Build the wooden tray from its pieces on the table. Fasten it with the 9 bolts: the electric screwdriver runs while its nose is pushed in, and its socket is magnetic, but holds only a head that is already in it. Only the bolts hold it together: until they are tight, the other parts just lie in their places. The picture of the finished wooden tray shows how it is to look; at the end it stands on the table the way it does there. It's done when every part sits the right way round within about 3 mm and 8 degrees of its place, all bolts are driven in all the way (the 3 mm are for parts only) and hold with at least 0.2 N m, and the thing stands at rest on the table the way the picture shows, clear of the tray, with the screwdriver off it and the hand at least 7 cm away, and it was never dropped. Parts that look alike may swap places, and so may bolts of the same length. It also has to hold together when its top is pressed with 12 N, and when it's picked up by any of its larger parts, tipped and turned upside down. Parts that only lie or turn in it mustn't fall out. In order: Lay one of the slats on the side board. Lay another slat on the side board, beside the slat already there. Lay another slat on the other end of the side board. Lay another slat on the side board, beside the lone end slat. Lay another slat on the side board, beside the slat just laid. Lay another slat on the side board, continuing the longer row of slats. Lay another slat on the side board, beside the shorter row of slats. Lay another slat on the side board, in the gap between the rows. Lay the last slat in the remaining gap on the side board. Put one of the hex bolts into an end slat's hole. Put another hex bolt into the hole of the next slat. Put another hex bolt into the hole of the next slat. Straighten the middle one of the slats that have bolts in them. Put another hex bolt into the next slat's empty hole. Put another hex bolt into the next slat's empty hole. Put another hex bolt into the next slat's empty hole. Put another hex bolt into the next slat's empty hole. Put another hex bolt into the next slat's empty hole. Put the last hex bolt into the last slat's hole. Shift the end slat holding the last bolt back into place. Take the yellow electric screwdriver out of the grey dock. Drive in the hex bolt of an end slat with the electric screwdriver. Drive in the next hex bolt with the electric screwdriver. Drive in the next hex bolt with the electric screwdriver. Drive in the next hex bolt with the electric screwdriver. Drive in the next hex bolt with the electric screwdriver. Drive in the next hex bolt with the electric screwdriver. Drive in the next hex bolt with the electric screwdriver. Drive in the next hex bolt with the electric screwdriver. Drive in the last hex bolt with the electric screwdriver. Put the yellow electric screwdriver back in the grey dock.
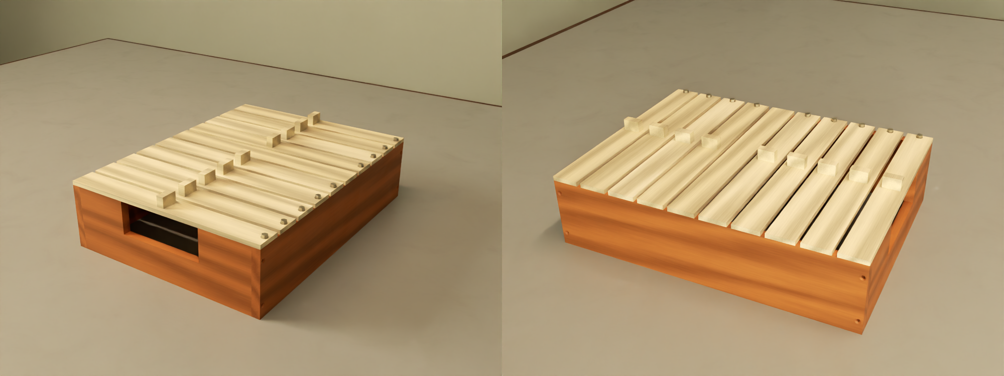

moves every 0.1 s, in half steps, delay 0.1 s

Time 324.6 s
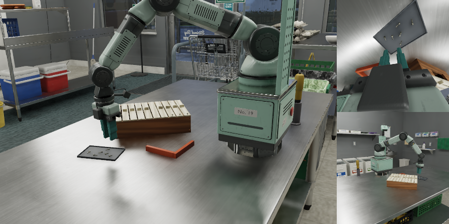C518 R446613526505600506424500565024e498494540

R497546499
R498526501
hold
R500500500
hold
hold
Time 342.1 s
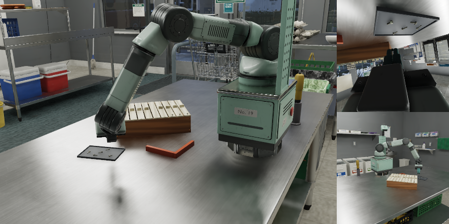C518 R447608530482561577403500477006e504506499

R546452563459504489500
R551466565457504490500
R557474569454504489500
R562482572454502489500
R567488572452502489500
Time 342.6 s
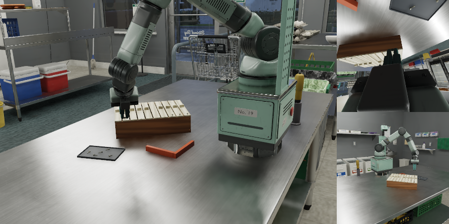C518 R459596546490586549402500480006e510477525

R569494567452504489500
R570496564454504489500
R576500564455502491500
R582502557458502492500
R581510549463502494500
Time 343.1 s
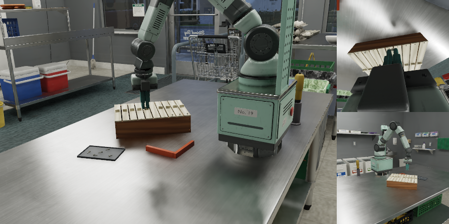C518 R478594564499600510402501482006e521466563

R570526538469502493500
R550538527476502495500
R528546516
R508540508495500498500
R499522503
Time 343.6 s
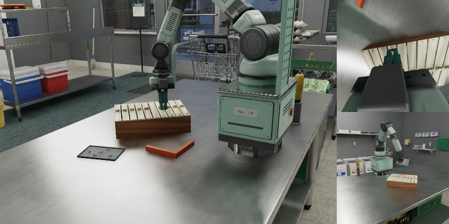C518 R494601572503599485401500483006e531472590

R500506500500500500500
hold
hold
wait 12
R499502503
hold
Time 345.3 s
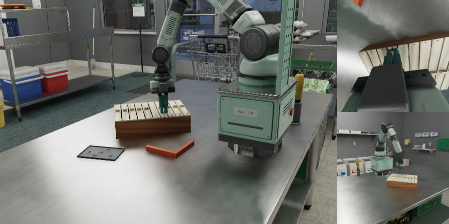C518 R494604573503599485401501483006e529474591

R501502502
R500502500
R500502500
R501502502
R503502501
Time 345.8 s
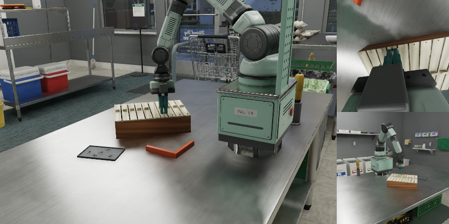C518 R494604573503599485401501483006e529474591

R502502499
R499502498
R497502499
R496502500
R499502498
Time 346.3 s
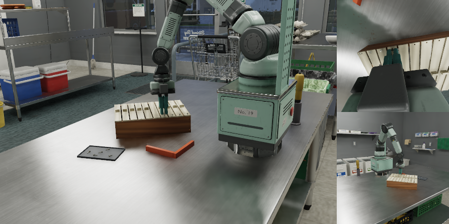C518 R494605573503599485401501483006e529475591

R501502497
R504502498
R504502498
R502502499
R497502499
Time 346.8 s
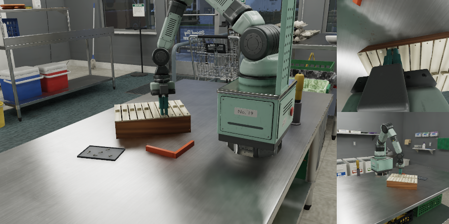C518 R494606573503599485401501483006e528475591

hold
R497502497
hold
R499502498
hold
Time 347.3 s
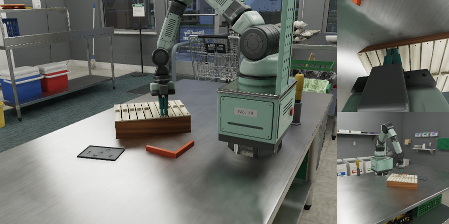C518 R494606572504599485401501483006e528475590

R500502500
hold
R498502501
hold
hold
